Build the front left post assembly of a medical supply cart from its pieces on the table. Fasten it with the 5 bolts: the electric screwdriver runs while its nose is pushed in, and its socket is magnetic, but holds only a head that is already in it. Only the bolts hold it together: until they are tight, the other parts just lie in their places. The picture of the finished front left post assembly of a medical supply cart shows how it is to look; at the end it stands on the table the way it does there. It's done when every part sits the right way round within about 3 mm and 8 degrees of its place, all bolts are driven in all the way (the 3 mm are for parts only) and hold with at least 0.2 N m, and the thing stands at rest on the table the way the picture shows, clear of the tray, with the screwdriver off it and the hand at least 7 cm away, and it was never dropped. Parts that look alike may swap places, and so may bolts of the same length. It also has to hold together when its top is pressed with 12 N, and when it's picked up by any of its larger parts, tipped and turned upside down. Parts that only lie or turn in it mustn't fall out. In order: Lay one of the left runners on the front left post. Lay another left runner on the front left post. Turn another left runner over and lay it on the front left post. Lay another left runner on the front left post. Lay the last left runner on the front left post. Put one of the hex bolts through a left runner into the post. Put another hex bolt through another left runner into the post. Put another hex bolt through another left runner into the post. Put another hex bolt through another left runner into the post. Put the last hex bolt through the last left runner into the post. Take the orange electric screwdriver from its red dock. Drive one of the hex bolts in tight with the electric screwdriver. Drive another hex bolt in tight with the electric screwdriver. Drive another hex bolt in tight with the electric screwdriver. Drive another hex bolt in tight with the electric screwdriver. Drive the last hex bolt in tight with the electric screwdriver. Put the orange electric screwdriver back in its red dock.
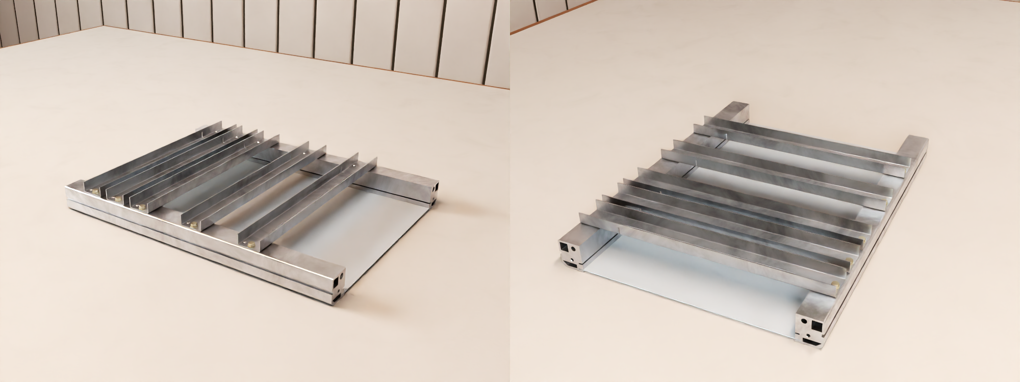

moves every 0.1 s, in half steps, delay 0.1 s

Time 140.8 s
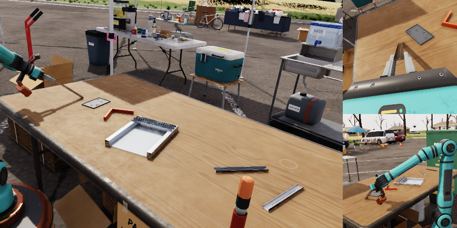C523 R342632642565558549560499420023

R472560475465500548500
R474564475465500548500
R475564478465500548500
R479566481465500546500
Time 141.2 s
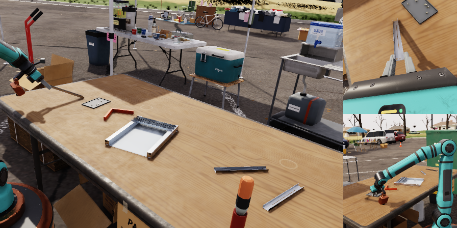C523 R337642638548581535560499420024

R484564485466500544500
R490560486469500539500
R492548491476500532500
R494538492479500527500
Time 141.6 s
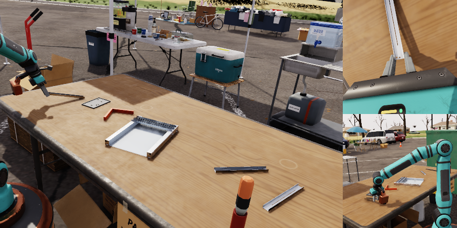C523 R334652635526595519561499421024

R495532494482500524500
R497530495483500522500
R497532495483500520500
R499530496485500521500
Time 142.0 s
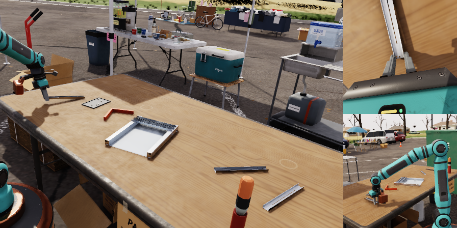C523 R333658634513599509561499421024

R499526496487502517500
R501518496490502514500
hold
hold
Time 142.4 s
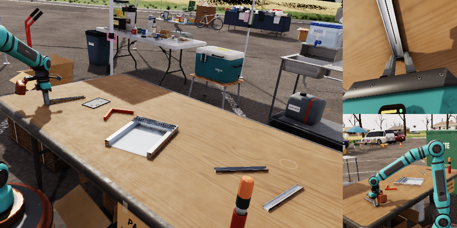C523 R333663634503600501560499420023

R501498496499500502500
hold
hold
hold
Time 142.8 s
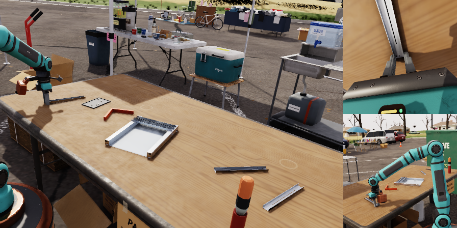C523 R333664634501600500560499420023

R501498498500500500515
hold
hold
hold
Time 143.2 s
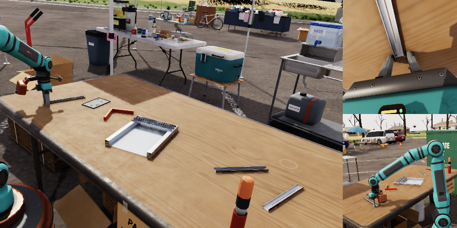C523 R333664634501600500560499420038

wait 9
R499492498
R499480496
R505458497
R514432502
R533420516
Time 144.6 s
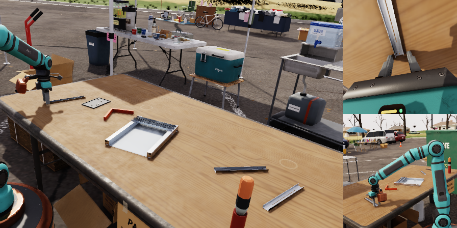C523 R333661634501600500560499420038

R561426539
R586444560
R603464573
R608476577
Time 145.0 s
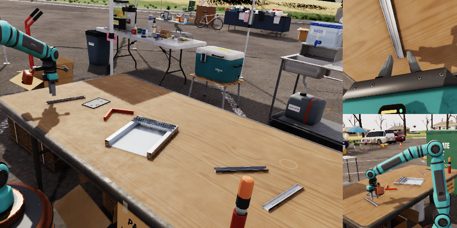C523 R342650640501600500560499420038

R611482574
R607490566501500498476
R599504559
R580522547
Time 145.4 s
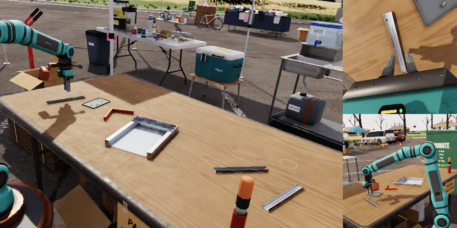C523 R360647652501600499560499420017

R557542534
R534548519
R517544507
R506530502
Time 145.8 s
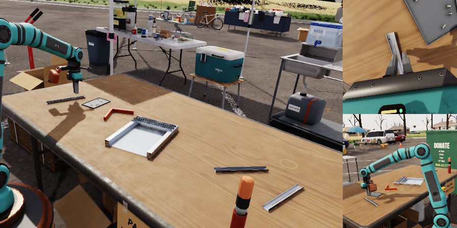C523 R369654657501600499560499420014

R501516498
hold
hold
hold
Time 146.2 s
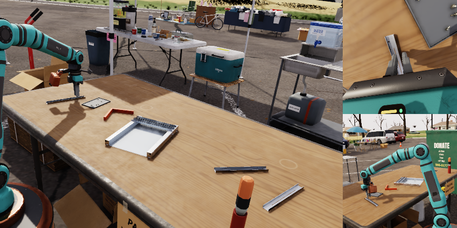C523 R369657658501600499560499420014

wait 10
R500502500
R499514502
R501524504502498501500
R501528504
R501526502
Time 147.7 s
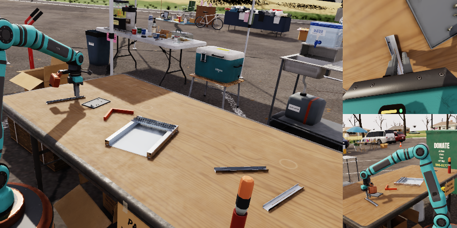C523 R369659658501600499561499420014

R500522500
R501518498
hold
R501504498
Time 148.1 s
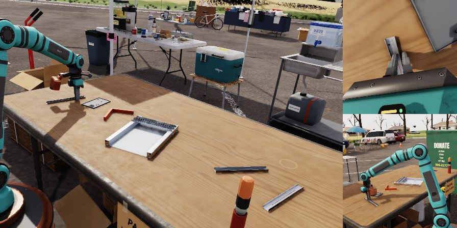C523 R369663659501600500561499421014

hold
R501500498500500500486
hold
hold
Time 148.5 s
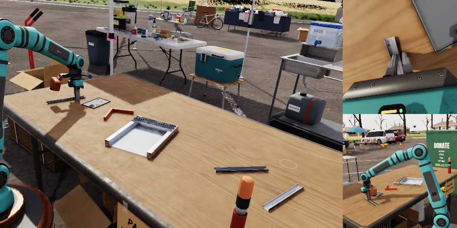C523 R369664659501600500561500421011

hold
hold
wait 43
R501496498
R501482496
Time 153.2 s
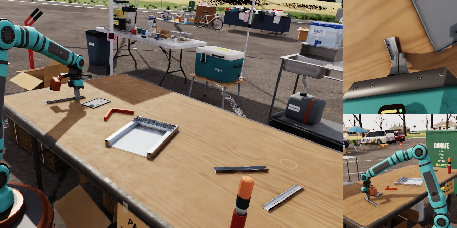C523 R369664659501600500561500421000

R504458493
R513428483500504500500
R532412470500508500500
R561422452500514500500
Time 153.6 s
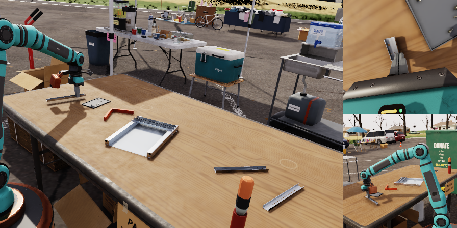C523 R370657658501600500560499420000

R584444436500518500500
R598468425500522500500
R606482419500524500500
R611490417500526500500
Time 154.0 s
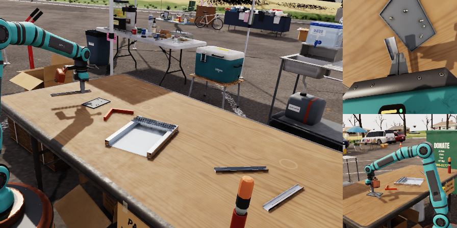C523 R383649648501600500552500415000

R613492415501526498500
R612488415501526498500
R610486414501526498500
R609488416500526500500
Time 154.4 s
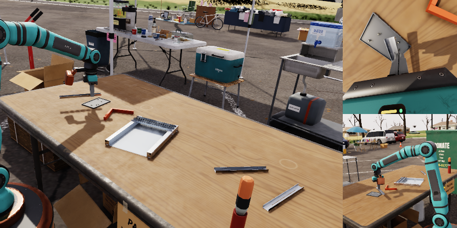C523 R398648637501600501541500409000

R607490415500526500500
R607490417500526500500
R605490415501526498500
R608490414501526498500
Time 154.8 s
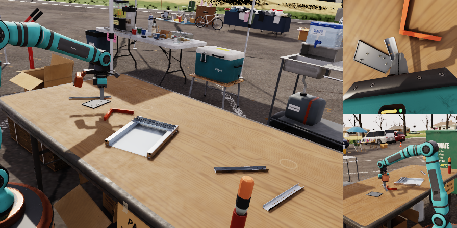C523 R417646622500600501526501404000

R610490412499526498500
R613492409498526499500
R613494409498526499500
R609494410501524498500
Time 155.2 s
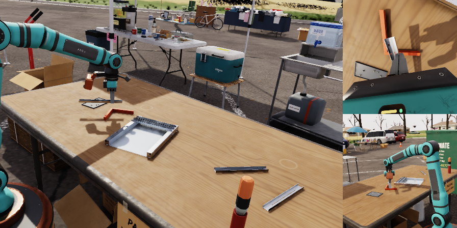C523 R434645608501600501512501401000

R606494413501524498500
R603492414501526498500
R605492415500526500500
R607492415500526500500
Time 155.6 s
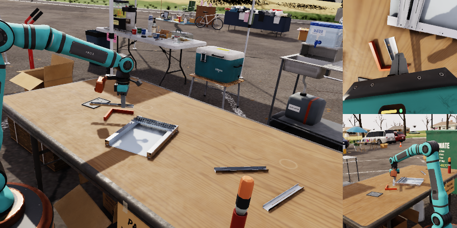C523 R451644594501600501499501400000

R607492415499526498500
R610492419499526498500
R612492421499526498500
R608492418501526498500
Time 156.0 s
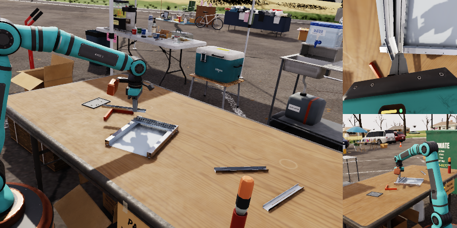C523 R468644581501600501484502401000

R607492415501526498500
R610488414501526498500
R608492418500524500500
R598506425498522499500
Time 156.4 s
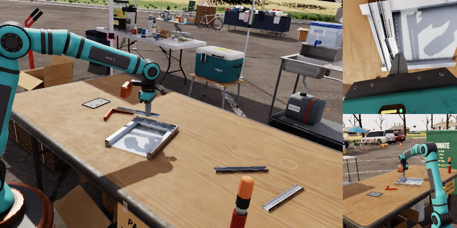C523 R486642568502600502471502404000

R577526438498518499500
R553544457499512498500
R531552474
R514548490
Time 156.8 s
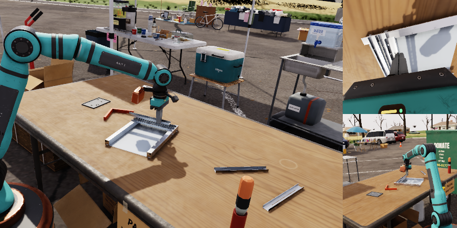C523 R498647558502600501462502408000

R504534495
hold
hold
hold
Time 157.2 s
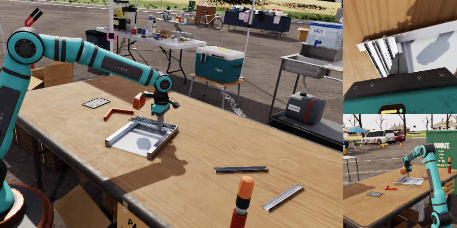C523 R499653557503600501461502408000

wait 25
R498502501502502501500
R498510501
R498516501
R498518501502500499500
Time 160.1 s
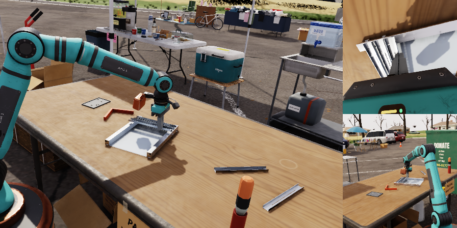C523 R499653557503600501461502408000

R498518499
R498516499
R499512498
R500508500500500500500
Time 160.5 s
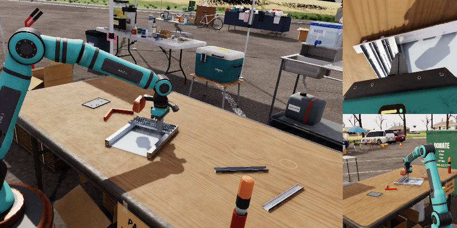C523 R499657557503600502461503408000

hold
R498506501
R496506501
R496506499
hold
R497504497
R499506498
hold
R500506500
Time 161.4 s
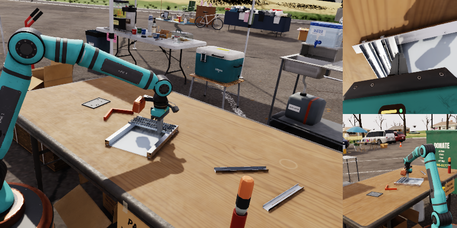C523 R499657557503600503461504408000

hold
R499506502
R498506501
R498506499
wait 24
R498506499500500500514
R498504499500500500509
hold
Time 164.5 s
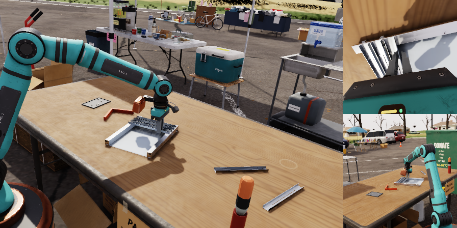C523 R499657557503600503461504408014

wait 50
R498496501
R498482499
R498460499
R499432498
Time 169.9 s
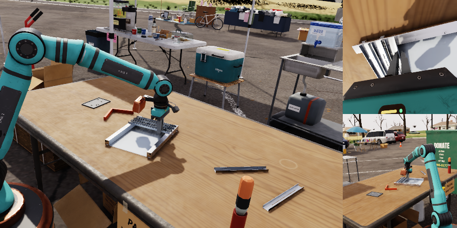C523 R499657557502600503461503408008

R499418498498500499500
R498418499498500501500
R498430501495500503500
R496446501494500505500
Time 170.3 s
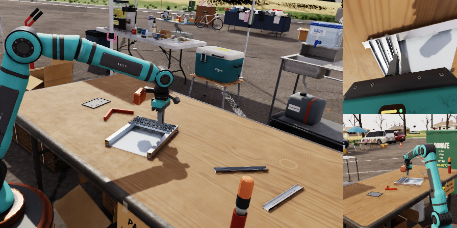C523 R500646557503600502461503408008

R496462499
R496478499495500503500
hold
hold
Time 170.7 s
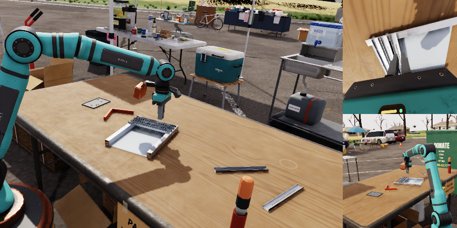C523 R499639557500600499461499408008

hold
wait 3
B500498500
B500491500
B500481500
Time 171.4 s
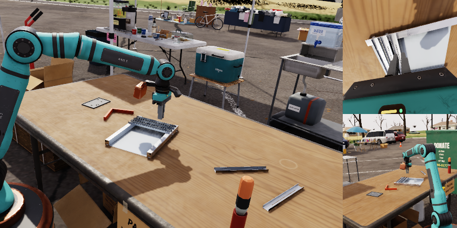C523 R499639557500600499461499408008

B500470500
B499459499
R499498498 B499450499
B499442499
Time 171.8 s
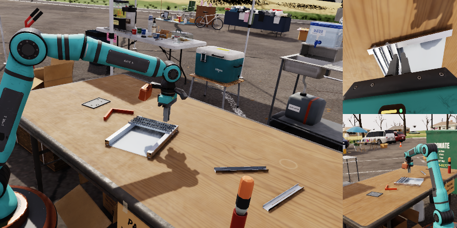C523 R508639549500600498461499408008

B500437499
B500432499
B499430499
B499429499
